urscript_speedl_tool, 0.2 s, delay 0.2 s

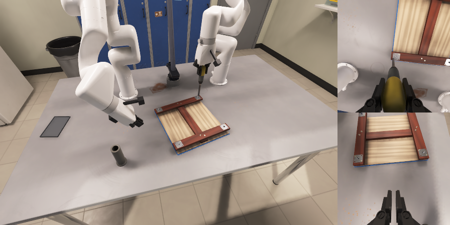R -154 531 473, 51 84 17, 31 1 -95, 8. L 179 442 770, -1 100 -1, -86 -2 -51, 34. Camera 658, -1 71 71, 100 2 0

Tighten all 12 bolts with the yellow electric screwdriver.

speedl(in_tool([0.000, 0.000, 0.000, 0.00, 0.00, 0.00]), a=5) # right
rq_move(229) # right
speedl(in_tool([0.001, 0.001, -0.042, 0.00, 0.00, 0.00]), a=5) # left
rq_move(255) # left
